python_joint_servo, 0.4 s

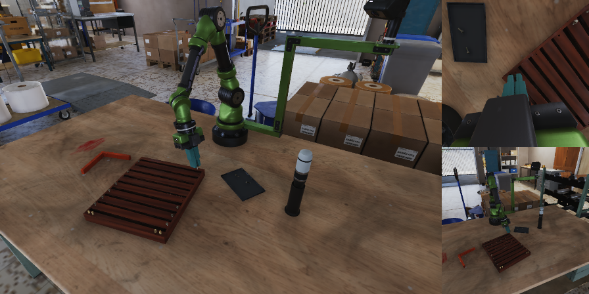R joints 23 14 21 128 9 42 -102, 331 38 76, 9 27 -96, 96 -29 0, 6. Camera 871 459 586, -72 -42 -54, -51 86 1
arm.servo_j([0.401, 0.249, 0.361, 2.238, 0.151, 0.727, -1.785])
arm.gripper.move(0.006)

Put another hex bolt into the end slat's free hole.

arm.servo_j([0.396, 0.254, 0.363, 2.240, 0.150, 0.720, -1.777])
arm.gripper.move(0.000)
